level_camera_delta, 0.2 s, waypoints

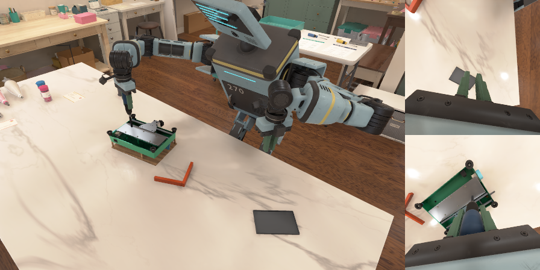R -332 621 1045, -1 100 -2, -64 1 77, 34. L 236 599 722, 0 100 0, 94 0 33, 15. Base. Camera 827, 0 60 80, 100 -1 0

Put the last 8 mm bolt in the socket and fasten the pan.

R500503500501500499466 L500500501500499500500 B500500500
